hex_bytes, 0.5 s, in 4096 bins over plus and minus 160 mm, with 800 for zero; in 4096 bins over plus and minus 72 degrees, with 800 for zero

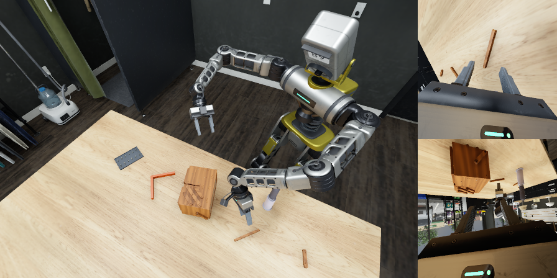R -40 735 632, 20 56 -81, 95 10 30, 56. L 129 906 283, 21 85 -49, -32 53 79, 56. Base. Camera 1000, -3 78 62, 100 3 0

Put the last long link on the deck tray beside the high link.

8008008008008008007D082F8D79588008008007E3800800800
